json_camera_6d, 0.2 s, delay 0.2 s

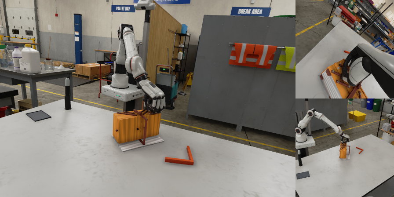R 31 83 954, -9 95 30, 89 21 -40, 0, tips 24 55 155, 26 77 157, 9 61 105, -14 57 94, -31 56 84. Base. Camera 503, 10 -95 -30
{"arm": {"position": [0.031, 0.083, 0.954], "rotation": [0.446, -0.226, 0.866, 0.890, 0.212, -0.403], "gripper": 0.000, "thumb": [0.024, 0.055, 0.155], "index": [0.026, 0.077, 0.157], "middle": [0.009, 0.061, 0.105], "ring": [-0.014, 0.057, 0.094], "little": [-0.031, 0.056, 0.084]}, "base": [0.000, 0.000, 0.000]}

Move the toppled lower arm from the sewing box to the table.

{"arm": {"position": [0.032, 0.072, 0.950], "rotation": [0.446, -0.227, 0.866, 0.895, 0.131, -0.427], "gripper": 0.000, "thumb": [0.024, 0.058, 0.154], "index": [0.026, 0.074, 0.156], "middle": [0.009, 0.062, 0.098], "ring": [-0.014, 0.057, 0.088], "little": [-0.030, 0.057, 0.079]}, "base": [0.000, 0.000, 0.000]}
